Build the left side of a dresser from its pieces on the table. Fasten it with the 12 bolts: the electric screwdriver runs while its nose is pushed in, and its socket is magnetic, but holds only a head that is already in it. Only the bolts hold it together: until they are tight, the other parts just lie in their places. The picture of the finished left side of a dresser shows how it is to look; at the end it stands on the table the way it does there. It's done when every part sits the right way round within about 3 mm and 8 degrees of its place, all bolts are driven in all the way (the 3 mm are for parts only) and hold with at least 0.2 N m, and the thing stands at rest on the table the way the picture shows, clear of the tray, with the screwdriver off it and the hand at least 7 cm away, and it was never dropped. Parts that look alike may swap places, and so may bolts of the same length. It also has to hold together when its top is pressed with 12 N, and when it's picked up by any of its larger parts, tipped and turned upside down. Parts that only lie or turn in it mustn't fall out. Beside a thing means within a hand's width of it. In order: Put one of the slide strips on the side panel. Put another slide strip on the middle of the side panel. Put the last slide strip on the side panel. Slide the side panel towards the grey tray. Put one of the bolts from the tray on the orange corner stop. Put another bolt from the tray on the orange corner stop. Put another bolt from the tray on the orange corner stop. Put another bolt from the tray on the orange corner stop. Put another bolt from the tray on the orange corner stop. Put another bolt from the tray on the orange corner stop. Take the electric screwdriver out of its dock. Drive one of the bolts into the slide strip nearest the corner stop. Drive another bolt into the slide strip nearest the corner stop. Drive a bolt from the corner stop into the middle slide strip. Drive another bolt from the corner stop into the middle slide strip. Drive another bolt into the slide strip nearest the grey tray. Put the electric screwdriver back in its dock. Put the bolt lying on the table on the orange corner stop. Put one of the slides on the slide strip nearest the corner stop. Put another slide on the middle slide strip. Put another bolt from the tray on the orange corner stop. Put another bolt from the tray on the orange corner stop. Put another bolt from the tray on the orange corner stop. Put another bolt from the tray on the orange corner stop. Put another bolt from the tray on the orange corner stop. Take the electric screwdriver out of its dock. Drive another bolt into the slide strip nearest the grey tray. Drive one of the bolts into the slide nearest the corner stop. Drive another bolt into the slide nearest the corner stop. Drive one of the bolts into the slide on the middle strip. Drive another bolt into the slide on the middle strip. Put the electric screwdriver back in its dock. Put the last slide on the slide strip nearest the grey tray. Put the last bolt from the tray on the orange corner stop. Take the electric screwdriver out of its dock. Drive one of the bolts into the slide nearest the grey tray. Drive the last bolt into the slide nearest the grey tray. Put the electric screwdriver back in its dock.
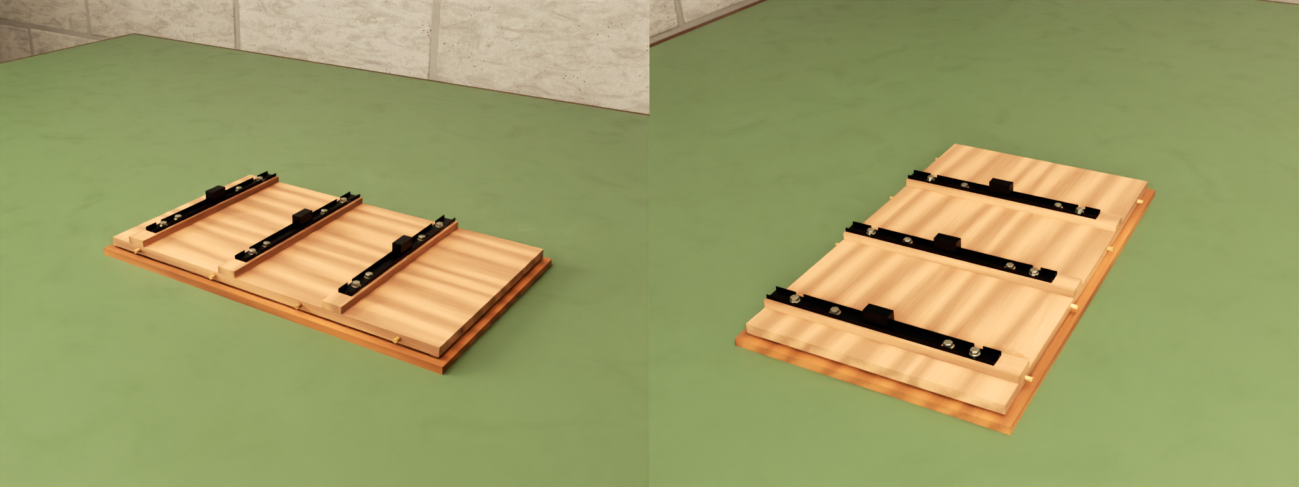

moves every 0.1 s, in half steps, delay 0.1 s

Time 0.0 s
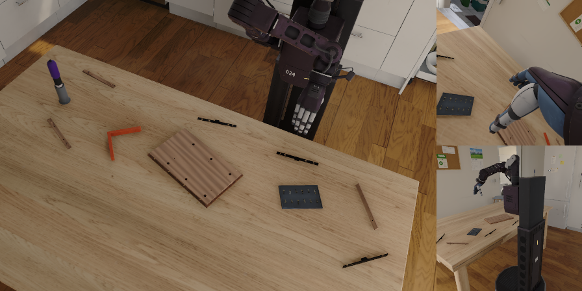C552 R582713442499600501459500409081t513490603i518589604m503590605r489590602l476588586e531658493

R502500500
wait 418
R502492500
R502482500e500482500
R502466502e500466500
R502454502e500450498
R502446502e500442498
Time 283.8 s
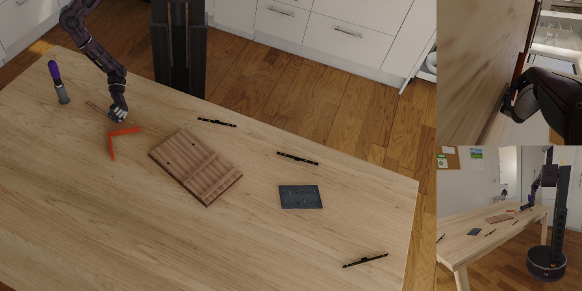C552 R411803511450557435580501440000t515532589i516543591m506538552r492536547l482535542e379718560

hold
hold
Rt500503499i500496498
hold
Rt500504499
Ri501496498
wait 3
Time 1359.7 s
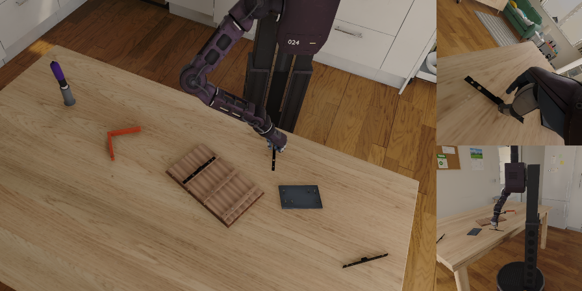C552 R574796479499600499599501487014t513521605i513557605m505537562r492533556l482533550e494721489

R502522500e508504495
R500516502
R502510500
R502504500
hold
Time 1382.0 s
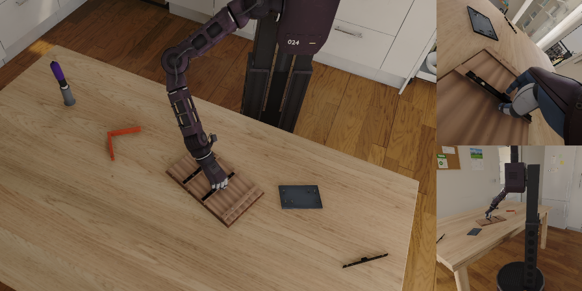C552 R519796435504600496570494429014t513521605i513558605m505536561r492534554l482533549e480707494

Ri500499500
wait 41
R502498500
R500488500
R498480500
R488482501
R482490501
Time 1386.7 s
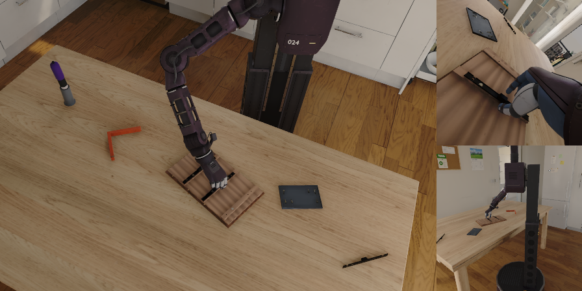C552 R518794435504600496570494429013t513521605i513558605m505536562r492534555l482533550e479706494

R476498502
R478502500
R486508501
R496514500
R502514502
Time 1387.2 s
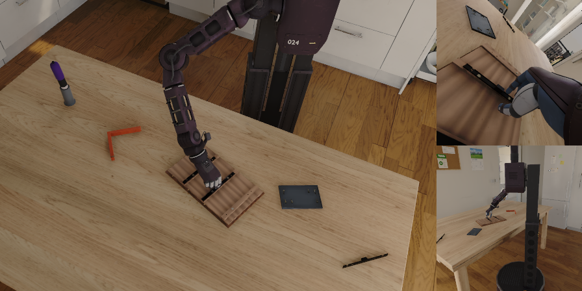C552 R513794435504600496570494429013t513521605i513558605m505536562r492534555l482533550e478706497

R504508502
R504502504
R502500504
hold
hold
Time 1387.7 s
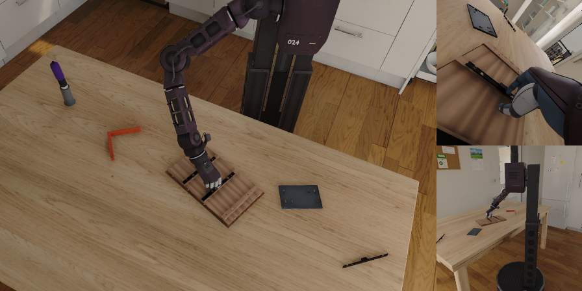C552 R513796436504600496570494429013t513521605i513558605m505536562r492534555l482533550e479708497

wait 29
R504498502
hold
hold
hold
hold
hold
R502500500
hold
hold
hold
hold
hold
hold
hold
hold
hold
hold
hold
hold
hold
hold
hold
hold
hold
hold
hold
hold
hold
hold
hold
hold
R504498502
hold
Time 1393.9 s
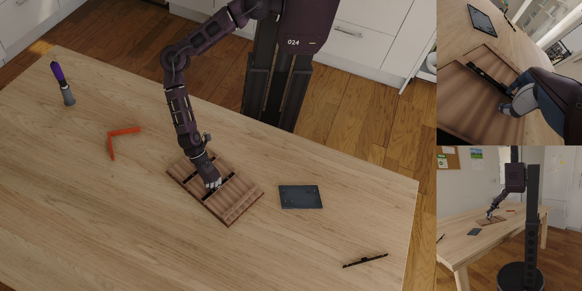C552 R514796436504600496570494429013t513521605i513558605m505536562r492534555l482533550e479708497

hold
hold
hold
hold
hold
hold
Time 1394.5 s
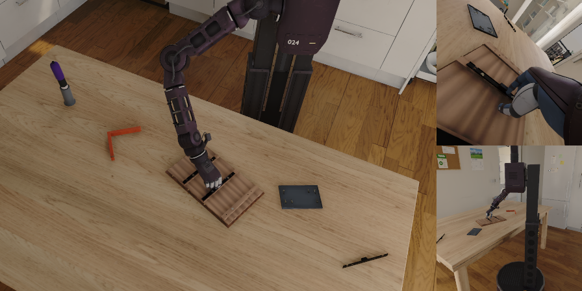C552 R514796436504600496570494429013t513521605i513558605m505536562r492534555l482533550e479708497

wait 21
R502498500
R500492498
R498482496
R500472496
R502466498
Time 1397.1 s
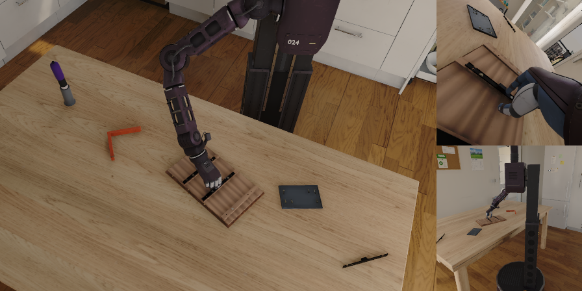C552 R513795436504600496570494429013t513521605i513558605m505536562r492534555l482533550e478707497

R502468500
R504476502
R504486502
hold
R502498500
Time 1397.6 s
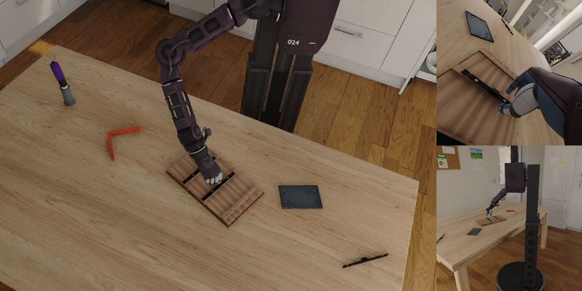C552 R514789436504600496570494429013t513521605i513558605m505536562r492534555l482533550e476702497

hold
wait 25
R506500502
R511504509
R519510517
R522512522
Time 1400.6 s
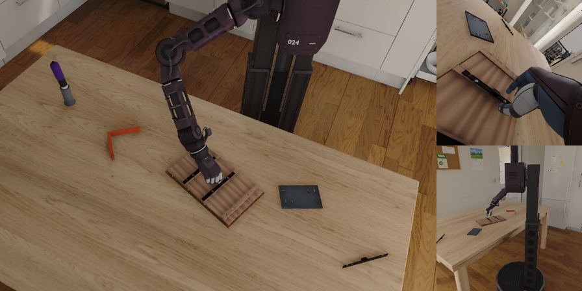C552 R514789436504600496570494429013t513521605i513558605m505536562r492534555l482533550e476702497

R522512522
R522512522
R519514517
R513518513
R508520507
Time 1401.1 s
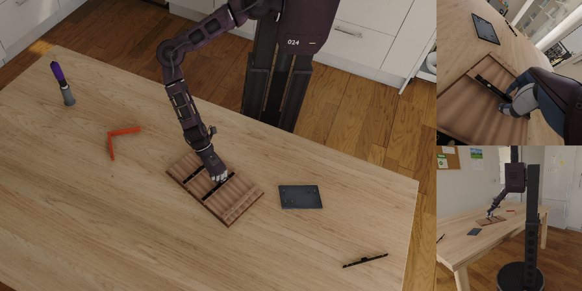C552 R519793441504600496570494429013t513521605i513558605m505536562r492534555l482533550e476702497

R502516502
R498508500
R498504498
hold
R502500500
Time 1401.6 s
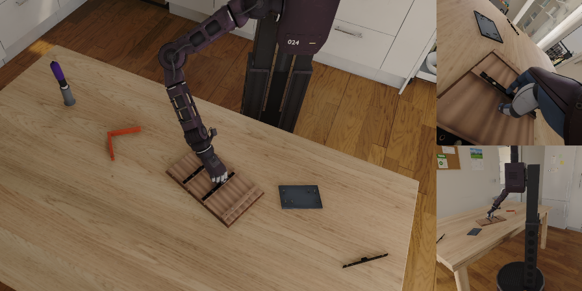C552 R519796442504600496570494429013t513521605i513558605m505536562r492534555l482533550e477706498

hold
hold
R502498500
hold
hold
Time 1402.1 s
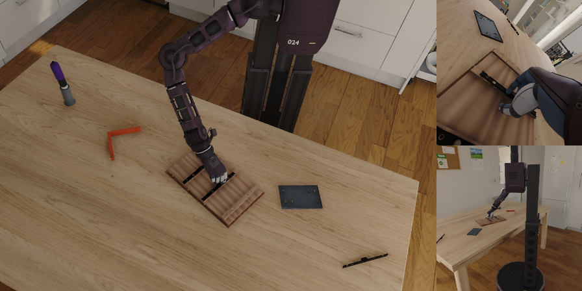C552 R519796442504600496570494429013t513521605i513558605m505536562r492534555l482533550e478706498

hold
hold
hold
hold
hold
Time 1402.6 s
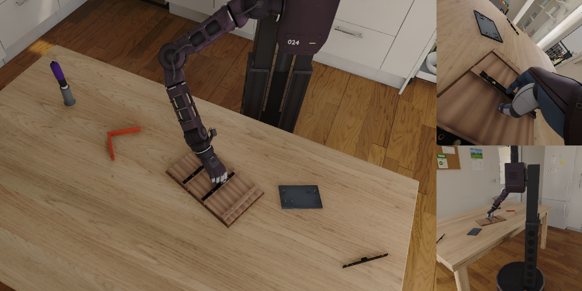C552 R519796441504600496570494429013t513521605i513558605m505536562r492534555l482533550e477706498

hold
hold
hold
hold
hold
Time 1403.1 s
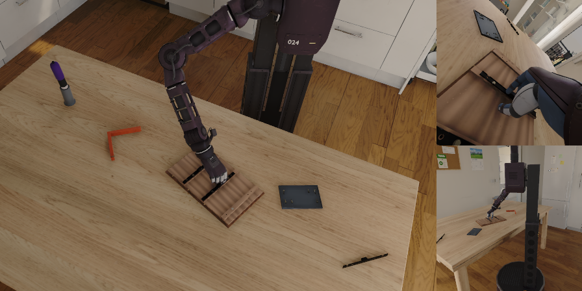C552 R519796441504600496570494429013t513521605i513558605m505536562r492534555l482533550e477706498

hold
hold
hold
hold
hold
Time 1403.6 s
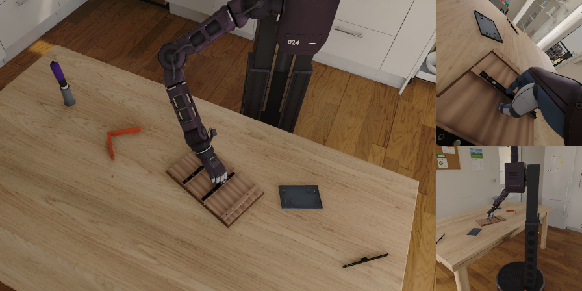C552 R519796441504600496570494429013t513521605i513558605m505536562r492534555l482533550e477706498

hold
hold
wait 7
R504494502
R506486502
R506476502
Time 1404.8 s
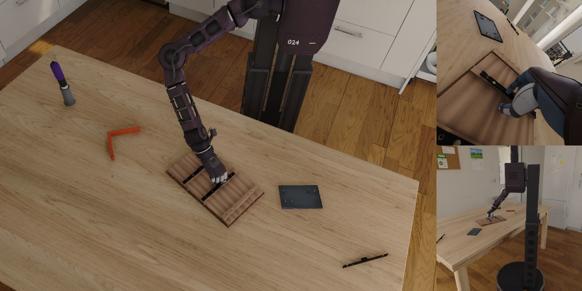C552 R519796442504600496570494429013t513521605i513558605m505536562r492534555l482533550e477706498

R502468500e487460483
R502468500
R504472500
R504482500
hold
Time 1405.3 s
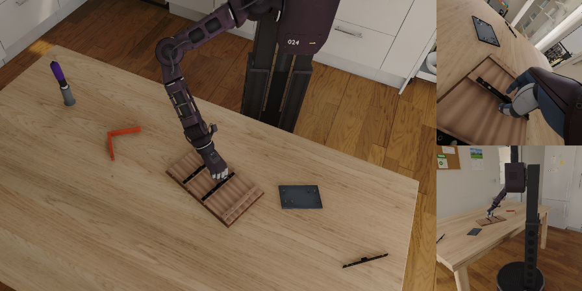C552 R519790442504600495570494429013t513521605i513558605m505536562r492534555l482533550e475698494

hold
hold
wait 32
R504500498
R505508490
R503516482
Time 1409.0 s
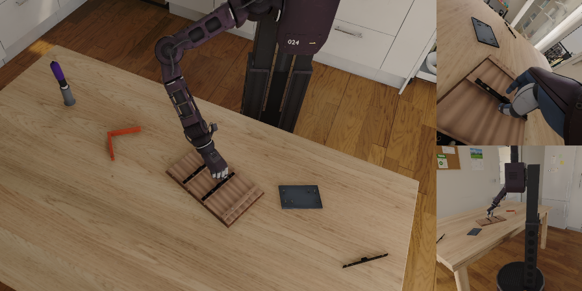C552 R519789441504600496570494429013t513521605i513558605m505536562r492534555l482533550e475697494

R502522480
R501522482
R501520490
R500518496
R498514502
